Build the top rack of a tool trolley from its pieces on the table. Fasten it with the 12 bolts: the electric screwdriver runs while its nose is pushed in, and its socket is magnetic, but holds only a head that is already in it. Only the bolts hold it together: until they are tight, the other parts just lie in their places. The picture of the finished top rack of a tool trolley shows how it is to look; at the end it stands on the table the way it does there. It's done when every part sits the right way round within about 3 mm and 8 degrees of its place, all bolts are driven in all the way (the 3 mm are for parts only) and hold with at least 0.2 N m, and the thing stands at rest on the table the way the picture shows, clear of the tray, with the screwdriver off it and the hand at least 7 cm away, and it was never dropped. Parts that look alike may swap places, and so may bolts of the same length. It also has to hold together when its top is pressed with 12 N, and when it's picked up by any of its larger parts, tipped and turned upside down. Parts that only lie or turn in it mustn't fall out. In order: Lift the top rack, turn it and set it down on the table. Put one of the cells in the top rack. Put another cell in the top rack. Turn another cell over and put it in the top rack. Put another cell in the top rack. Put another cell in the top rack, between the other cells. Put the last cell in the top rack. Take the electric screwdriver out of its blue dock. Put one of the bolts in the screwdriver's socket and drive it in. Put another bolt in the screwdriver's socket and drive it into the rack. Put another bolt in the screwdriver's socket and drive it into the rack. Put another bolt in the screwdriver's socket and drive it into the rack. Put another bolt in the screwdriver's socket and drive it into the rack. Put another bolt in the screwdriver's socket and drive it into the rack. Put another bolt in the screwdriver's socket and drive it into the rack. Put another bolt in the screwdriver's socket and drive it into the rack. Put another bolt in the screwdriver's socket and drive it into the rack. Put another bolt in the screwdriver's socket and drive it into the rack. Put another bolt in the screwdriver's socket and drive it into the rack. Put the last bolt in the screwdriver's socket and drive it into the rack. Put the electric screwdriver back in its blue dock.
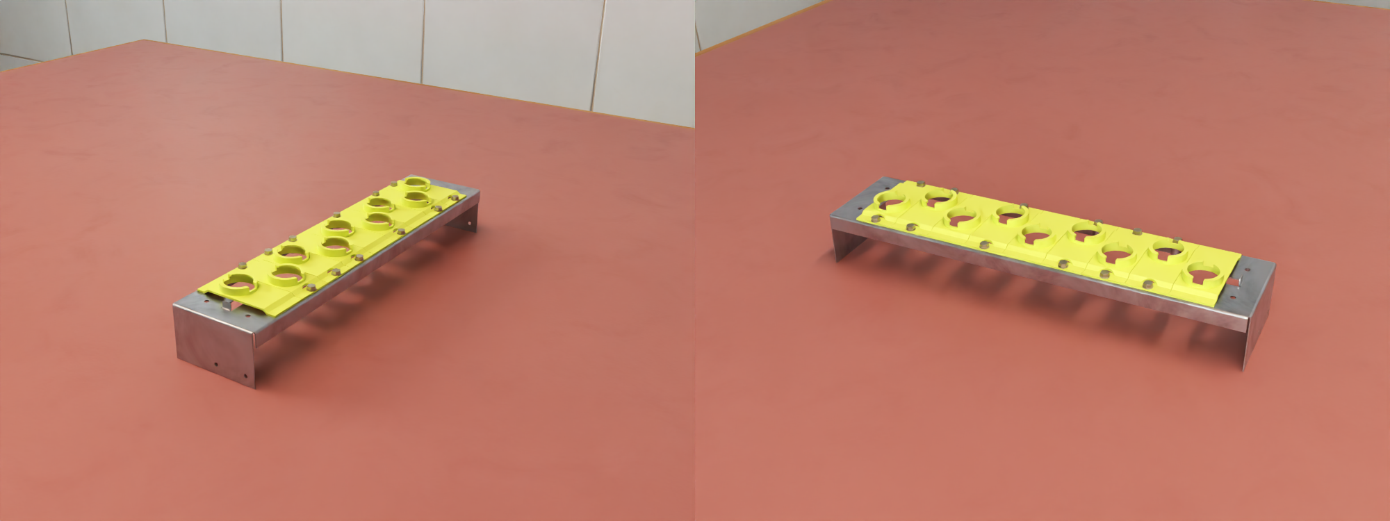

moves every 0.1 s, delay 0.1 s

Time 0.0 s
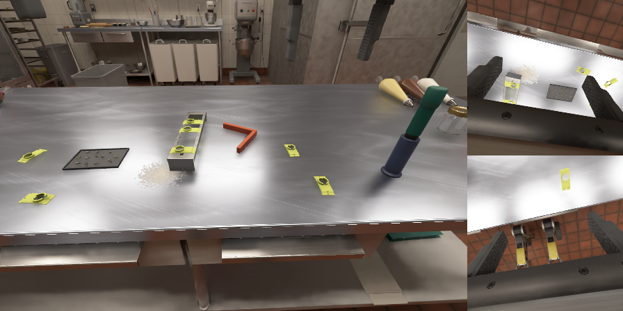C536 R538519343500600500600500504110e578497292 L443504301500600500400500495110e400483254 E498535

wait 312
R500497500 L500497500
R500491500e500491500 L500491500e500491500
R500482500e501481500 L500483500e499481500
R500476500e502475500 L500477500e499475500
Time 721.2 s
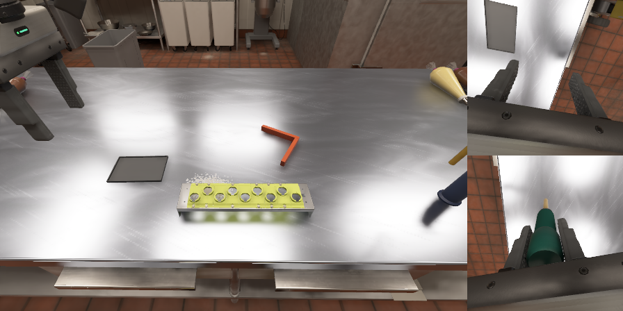C545 R615538322498600504485496599035e624517257 L436545313500600500500500400070e383520274 E500545

R525493503499538501500
R525494503499539501500e498493502
R525494503499539501500
R524494503500537501500
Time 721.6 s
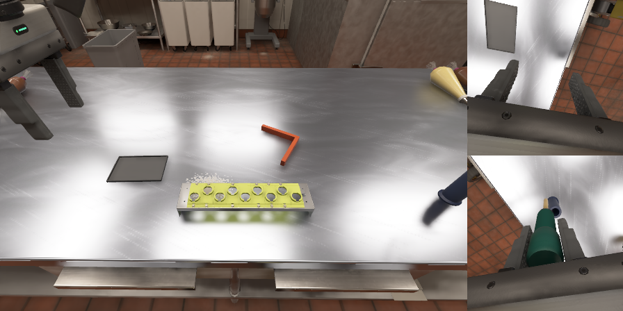C545 R626535323498600503544498590035e623513258 L436544313500600500500500400070e383519274 E500545

R522497503500534501500
R520499502499530501500
R514502502499522500500
R509504501500514500500
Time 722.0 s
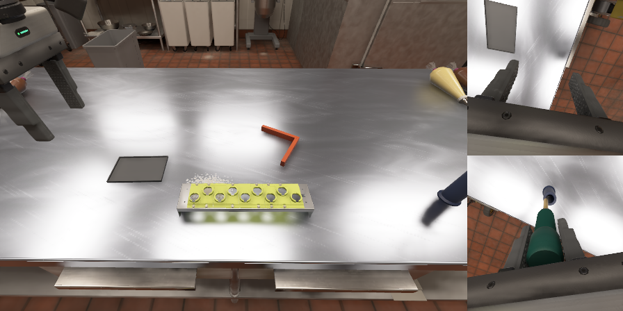C545 R635535325498600503581500558035e622513260 L436545313500600500500500400070e383520274 E500545

R504504500500507500500
R501503499
R500502500500500500500e500498498
hold
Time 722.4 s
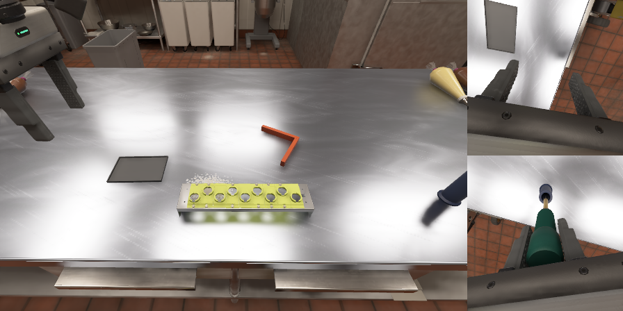C545 R637537325498600503587500550035e622513260 L436545313500600500500500400070e383520274 E500545

hold
R499498500500500500500
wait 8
R500500500
R500502500
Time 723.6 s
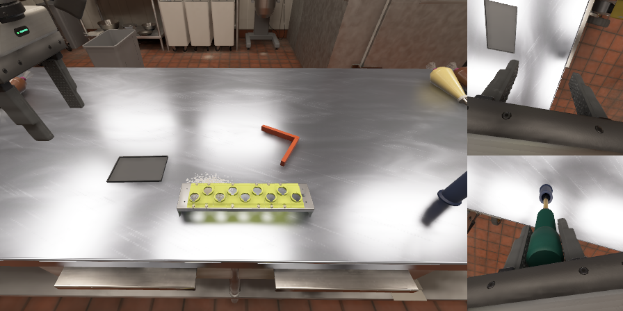C545 R637537325498600503587500550035e622513260 L436545313500600500500500400070e383520274 E500545

R500506500
R500512500
R500519500
R500525500
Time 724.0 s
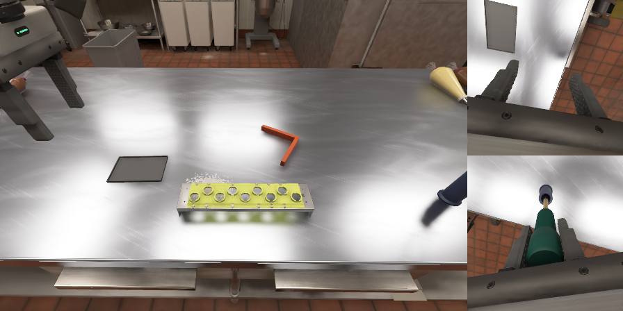C545 R637542325498600503587500550035e624515258 L436545313500600500500500400070e383520274 E500545

R500530500
R500532500
R500532500
R500529500
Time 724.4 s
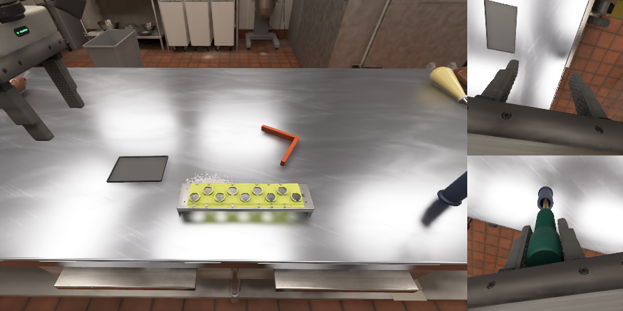C545 R637554325498600503587500550035e625520256 L436545313500600500500500400070e383520274 E500545

R500524500
R500518500
R499513500
R499508500
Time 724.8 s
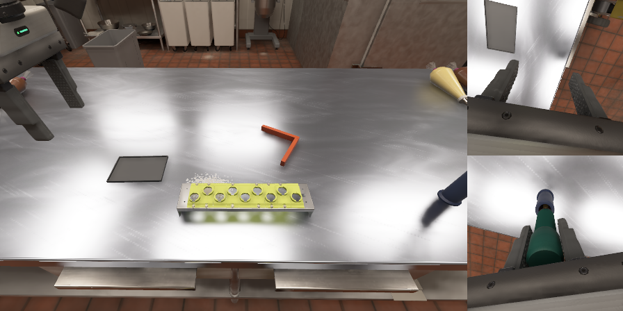C545 R637566325498600503587500550035e626523253 L436545313500600500500500400070e383520274 E500545

R500505500
hold
hold
hold
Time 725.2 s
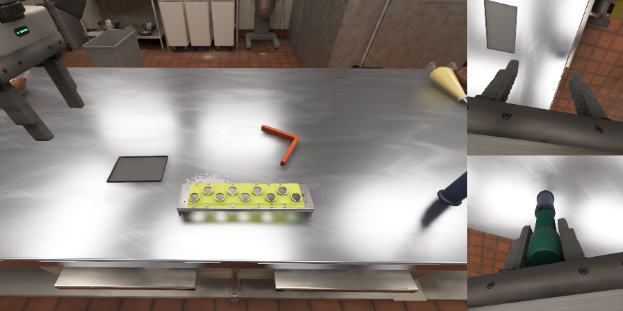C545 R637568325498600503587500550035e626524253 L436545313500600500500500400070e383520274 E500545

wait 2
R500500499
R500502499
R500504500
R499504500
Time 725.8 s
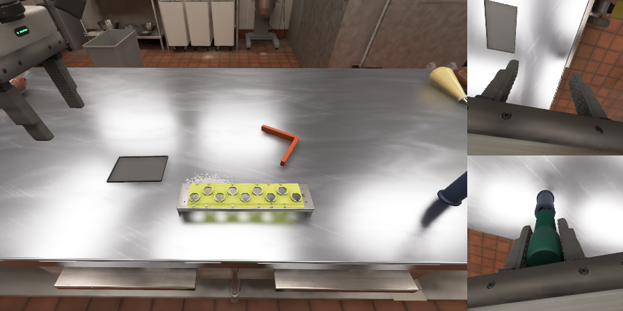C545 R637569325498600503587500550035e627524253 L436545313500600500500500400070e383520274 E500545

R499503500
R500503500
R500503500
R500504500
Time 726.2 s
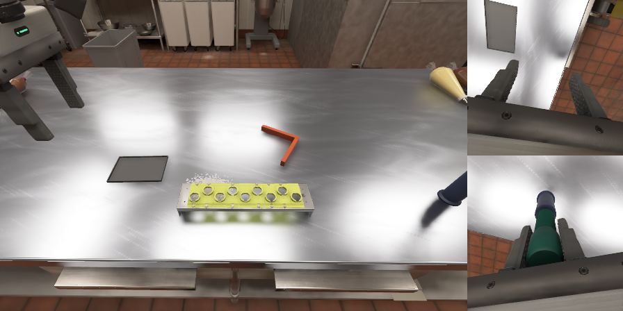C545 R637571325498600503587500550035e627525253 L436545313500600500500500400070e383520274 E500545

R500498500
hold
hold
hold
hold
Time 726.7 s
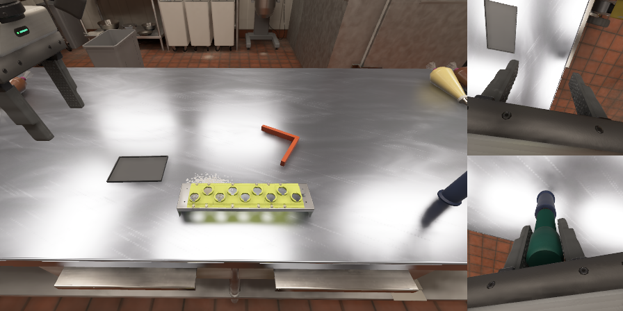C545 R637571325498600503587500550035e627525253 L436545313500600500500500400070e383520274 E500545

hold
R500500500500500500528
hold
hold
hold
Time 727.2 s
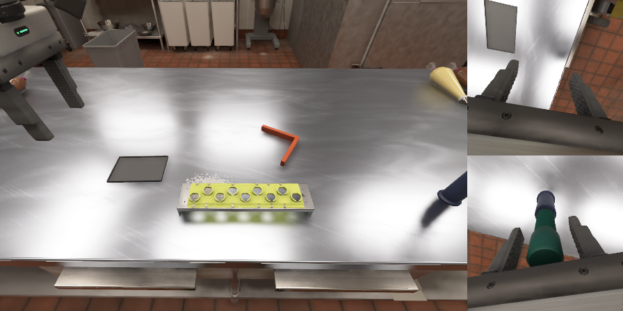C545 R637571325498600503587500550063e627525253 L436545313500600500500500400070e383520274 E500545

R500499500
R500495500
R500489500
R500480501
R500472501
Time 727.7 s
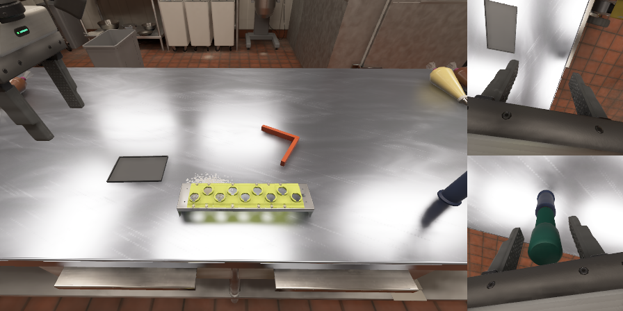C545 R637566325498600503587500550063e626523253 L436545313500600500500500400070e383520274 E500545

R500465500
R500462500
R500465500
R500471500
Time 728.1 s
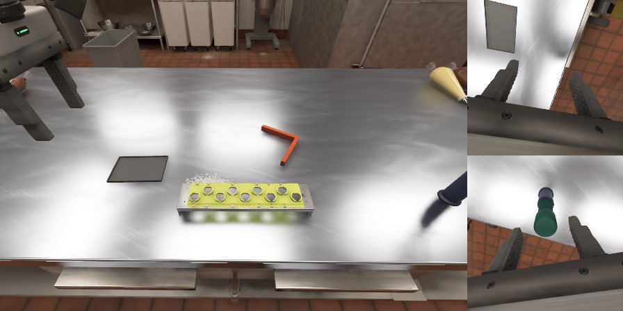C545 R637551325498600503587500550063e625520256 L436545313500600500500500400070e383520274 E500545

R501479499
R500487499
R500494500
hold
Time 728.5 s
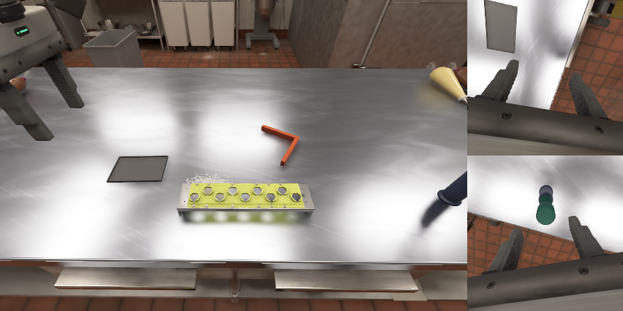C545 R637543325498600503587500550063e624517258 L436545313500600500500500400070e383520274 E500545

hold
hold
hold
hold
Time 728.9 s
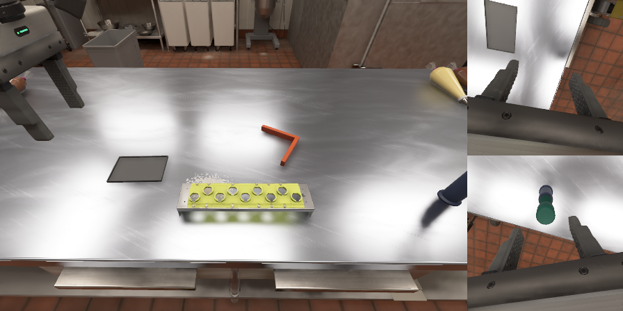C545 R637543325498600503587500550063e624517259 L436545313500600500500500400070e383520274 E500545

hold
hold
hold
hold
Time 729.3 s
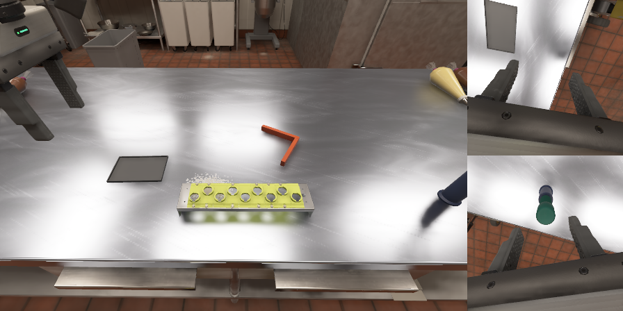C545 R637543325498600503587500550063e624517259 L436545313500600500500500400070e383520274 E500545

done
